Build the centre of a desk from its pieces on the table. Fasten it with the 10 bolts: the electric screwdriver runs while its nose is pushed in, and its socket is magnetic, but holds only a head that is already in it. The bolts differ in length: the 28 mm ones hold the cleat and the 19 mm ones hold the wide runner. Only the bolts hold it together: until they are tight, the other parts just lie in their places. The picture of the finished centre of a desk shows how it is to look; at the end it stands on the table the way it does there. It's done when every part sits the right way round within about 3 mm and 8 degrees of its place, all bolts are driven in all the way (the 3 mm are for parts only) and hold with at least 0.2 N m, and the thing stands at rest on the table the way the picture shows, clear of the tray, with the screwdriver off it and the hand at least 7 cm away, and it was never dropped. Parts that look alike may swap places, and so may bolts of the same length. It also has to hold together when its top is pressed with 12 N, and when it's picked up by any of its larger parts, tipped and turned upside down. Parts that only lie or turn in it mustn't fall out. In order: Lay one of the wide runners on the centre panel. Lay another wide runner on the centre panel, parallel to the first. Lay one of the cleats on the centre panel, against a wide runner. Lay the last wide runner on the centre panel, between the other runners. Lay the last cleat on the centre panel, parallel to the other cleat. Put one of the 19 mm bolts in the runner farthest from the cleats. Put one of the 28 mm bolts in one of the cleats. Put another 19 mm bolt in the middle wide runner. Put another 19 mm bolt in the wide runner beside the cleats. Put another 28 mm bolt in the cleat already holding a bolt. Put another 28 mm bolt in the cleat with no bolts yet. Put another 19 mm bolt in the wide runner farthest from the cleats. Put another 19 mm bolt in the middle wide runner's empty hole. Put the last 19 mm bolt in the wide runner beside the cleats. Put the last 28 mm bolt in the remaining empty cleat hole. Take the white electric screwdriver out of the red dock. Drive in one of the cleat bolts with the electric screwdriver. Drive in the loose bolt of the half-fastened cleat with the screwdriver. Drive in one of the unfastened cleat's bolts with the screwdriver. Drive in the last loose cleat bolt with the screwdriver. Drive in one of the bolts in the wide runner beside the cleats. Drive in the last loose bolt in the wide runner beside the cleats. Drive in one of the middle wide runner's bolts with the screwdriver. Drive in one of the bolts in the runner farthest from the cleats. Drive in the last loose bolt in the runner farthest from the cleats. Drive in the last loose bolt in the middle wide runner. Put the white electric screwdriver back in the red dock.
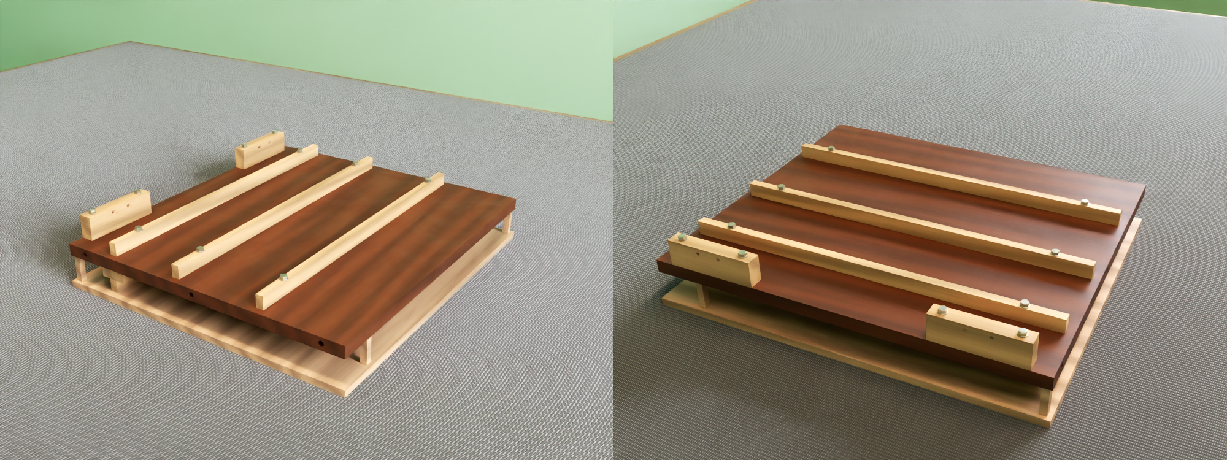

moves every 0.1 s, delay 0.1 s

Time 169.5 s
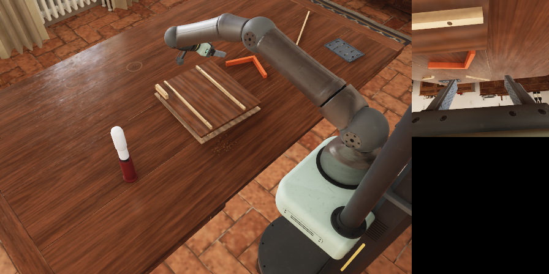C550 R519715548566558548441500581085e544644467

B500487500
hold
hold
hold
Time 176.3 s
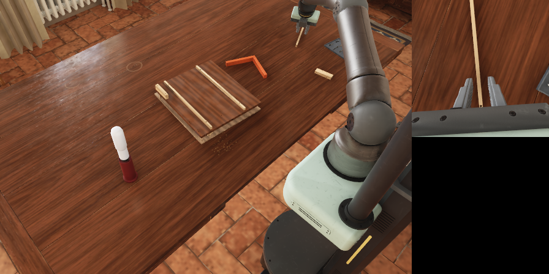C550 R617732599513594532592501461027e615643496

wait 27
R499501500
R498504501
R498508501
R498510500
R498510500
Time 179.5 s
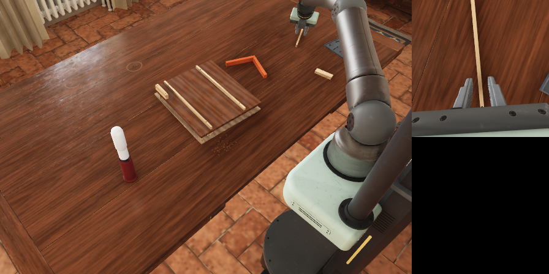C550 R616734599513594532592501461027e615645496

R499508501
R500506501
R500504500
R499502499
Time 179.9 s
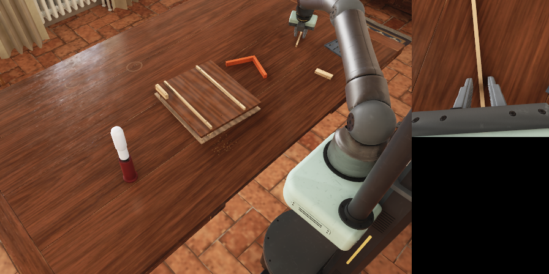C550 R616737599513594532592501461027e614648497

hold
R500500500
R500500500500500500474
hold
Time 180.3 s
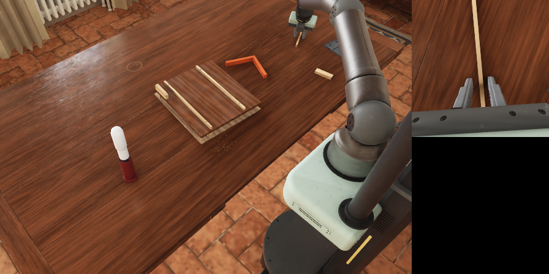C550 R615738599513594532592501461027e614648497

hold
hold
hold
R500497500
R500493501
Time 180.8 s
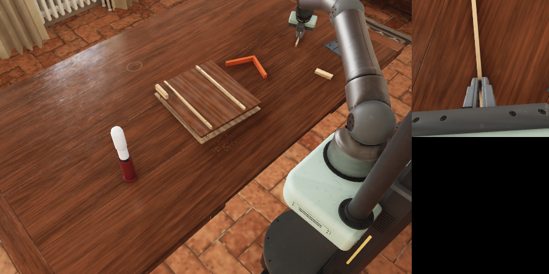C550 R615738599513594532592501461006e614647497

R500488501
R500484500e504492498
R500486500
R500492500
